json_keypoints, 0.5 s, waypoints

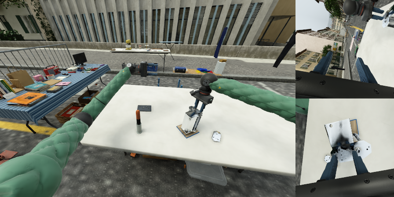R 730 -267 233, -2 0 -100, 85 53 -2, 38. L 917 54 431, 1 -100 0, 0 0 -100, 61. Base. Camera 153 11 681, 82 12 -56, 14 -99 0
{"right": {"points": [732.6, -266.4, 352.7, 705.1, -282.0, 233.3, 754.3, -251.2, 232.1]}, "left": {"points": [916.2, 174.3, 431.8, 917.1, 54.5, 390.8, 917.1, 54.1, 471.6]}, "base": [0.0, 0.0, 0.000]}

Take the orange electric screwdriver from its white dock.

{"right": {"points": [733.5, -265.9, 390.1, 706.2, -281.6, 270.7, 755.3, -250.9, 269.5]}, "left": {"points": [916.3, 174.5, 432.1, 917.1, 54.7, 391.2, 917.0, 54.3, 472.0]}, "base": [0.0, 0.6, 0.000]}
